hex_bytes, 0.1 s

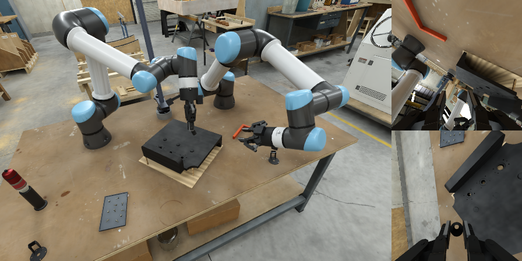R -46 486 648, 0 90 -44, -26 42 87, 22. L 185 545 637, -60 45 66, -46 48 -75, 40. Camera 724, -3 63 78, 100 5 0

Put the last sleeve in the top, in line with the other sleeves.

7FF8008008008007FFFF18518027E07E386572588A
